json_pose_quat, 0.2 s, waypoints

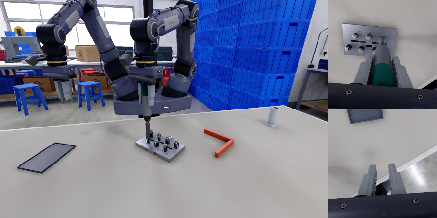R 332 -400 174, 0 -1 -100, -50 -87 1, 20. L 491 -94 183, 1 0 -100, -78 -62 0, 30. Base. Camera 1046 -164 369, -91 22 -36, 23 97 0
{"right": {"position": [0.332, -0.400, 0.174], "rotation": [0.003, 0.966, -0.259, -0.001], "gripper": 0.020}, "left": {"position": [0.491, -0.094, 0.183], "rotation": [0.001, 0.901, -0.433, 0.004], "gripper": 0.030}, "base": [0.000, 0.000, 0.000]}

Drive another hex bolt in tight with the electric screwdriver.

{"left": {"position": [0.492, -0.094, 0.178], "rotation": [0.000, 0.901, -0.433, 0.003], "gripper": 0.000}}
